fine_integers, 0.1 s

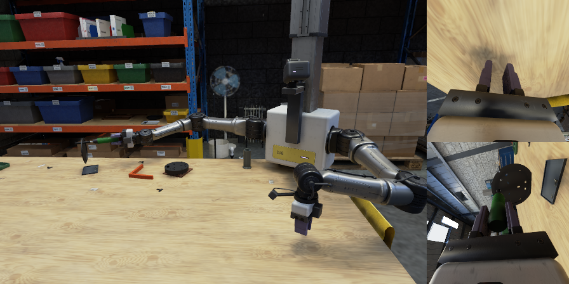R 498 -855 160, 75 -66 1, 1 0 -100, 30. L 539 214 58, 0 0 -100, -100 0 0, 24. Base. Camera 1282 439 583, -75 -58 -31, -60 80 -3
49822,-85453,15965,-7676,17057,-17209,2999,53877,21434,5794,22216,-22146,16,2380,0,0,0

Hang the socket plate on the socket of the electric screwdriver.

49824,-85468,16086,-7625,16976,-17263,45,53905,21385,5799,22215,-22146,20,2380,1,-1,1
